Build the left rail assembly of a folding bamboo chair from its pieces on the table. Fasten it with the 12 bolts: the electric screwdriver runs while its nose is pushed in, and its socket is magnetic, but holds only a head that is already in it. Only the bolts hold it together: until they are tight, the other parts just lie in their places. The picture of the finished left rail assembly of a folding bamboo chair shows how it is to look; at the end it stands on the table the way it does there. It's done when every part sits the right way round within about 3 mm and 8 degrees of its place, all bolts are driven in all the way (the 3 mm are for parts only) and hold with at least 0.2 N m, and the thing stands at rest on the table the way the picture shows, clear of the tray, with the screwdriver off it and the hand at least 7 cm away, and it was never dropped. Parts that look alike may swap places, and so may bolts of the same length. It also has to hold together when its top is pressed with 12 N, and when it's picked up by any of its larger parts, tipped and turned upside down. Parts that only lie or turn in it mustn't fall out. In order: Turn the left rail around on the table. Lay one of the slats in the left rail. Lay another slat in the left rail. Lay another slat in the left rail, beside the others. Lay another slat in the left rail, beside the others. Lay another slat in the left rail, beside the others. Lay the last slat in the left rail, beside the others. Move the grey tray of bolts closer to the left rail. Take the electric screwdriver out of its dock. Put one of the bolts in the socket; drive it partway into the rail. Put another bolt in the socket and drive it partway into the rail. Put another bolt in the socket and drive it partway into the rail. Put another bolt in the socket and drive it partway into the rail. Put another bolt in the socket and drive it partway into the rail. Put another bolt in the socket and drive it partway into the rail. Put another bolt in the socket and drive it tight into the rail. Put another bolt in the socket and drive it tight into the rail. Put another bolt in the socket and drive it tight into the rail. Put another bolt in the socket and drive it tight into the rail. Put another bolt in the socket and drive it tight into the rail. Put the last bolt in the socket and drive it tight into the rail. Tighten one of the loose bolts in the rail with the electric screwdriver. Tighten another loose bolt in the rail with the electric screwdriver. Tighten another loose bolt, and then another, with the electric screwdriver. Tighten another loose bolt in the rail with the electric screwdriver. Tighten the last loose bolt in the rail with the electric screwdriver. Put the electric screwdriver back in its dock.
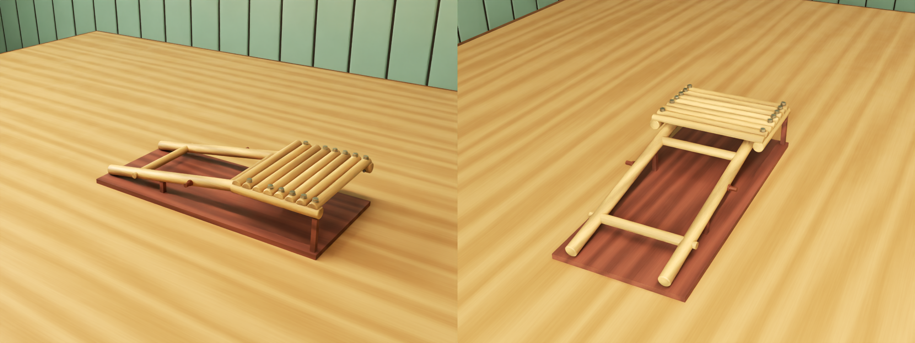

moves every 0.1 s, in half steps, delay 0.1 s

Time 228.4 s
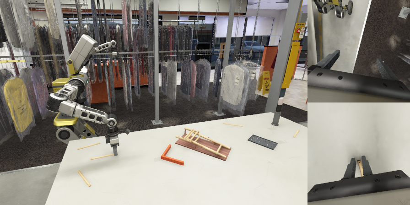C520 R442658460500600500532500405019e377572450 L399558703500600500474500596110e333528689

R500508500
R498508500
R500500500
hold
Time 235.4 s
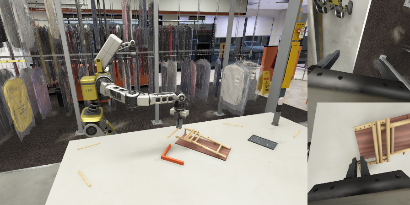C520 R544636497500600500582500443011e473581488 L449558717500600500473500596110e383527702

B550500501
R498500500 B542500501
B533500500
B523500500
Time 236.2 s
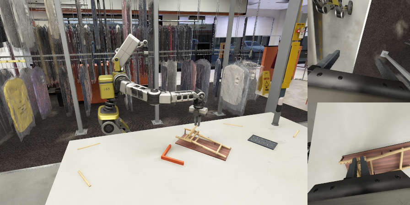C520 R573636505500600500582500443011e501582496 L478558724499600500473500596110e411527710

hold
hold
hold
hold
hold
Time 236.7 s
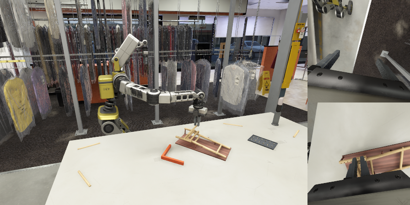C520 R573636505500600500582500443011e501582496 L477558724500600500473500596110e411527710

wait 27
R500504500
R500508500
R502516498
R504522496
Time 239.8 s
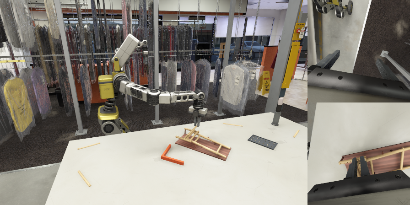C520 R573638505500600500582500443011e501582496 L477558724500600500473500596110e411527710

R504524496
R502522498
R502518500
R500514498
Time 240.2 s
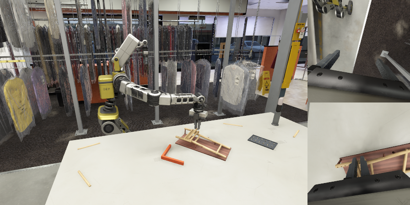C520 R573643505500600500582500443011e502584497 L477558724500600500473500596110e411527710

R500508498
R500504500
R500502500
hold
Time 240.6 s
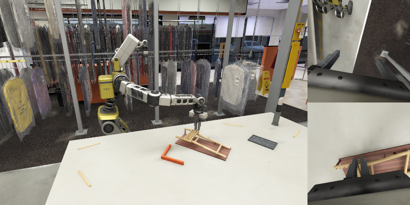C520 R573644504500600500582500443011e502585497 L477558724500600500473500596110e411527710

hold
R500500500
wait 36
R500500500502500500506
hold
hold
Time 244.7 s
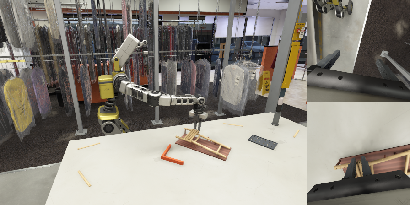C520 R574644504500600501582500443017e502585497 L477558724500600500473500596110e411527710

R502500502
R504500504
R506498506
R506498506
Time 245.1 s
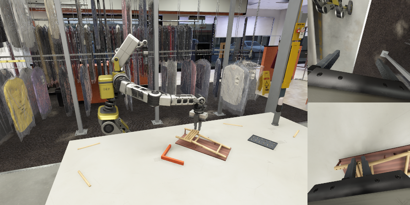C520 R574644505500600501582500443017e502585498 L477558724500600500473500596110e411527710

R508500502
R510500498
R512498496
R510498492
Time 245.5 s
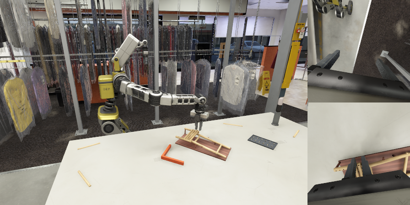C520 R576644505500600501582501443017e504585501 L477558724500600500473500596110e411527710

R504500490
R500500490
R496500490
R494500492
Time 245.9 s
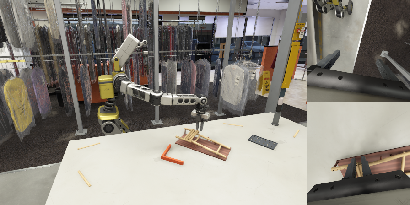C520 R577644503500600501582500443017e505585501 L477558724500600500473500596110e411527710

R496502496
hold
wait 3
R502498500
R502492504
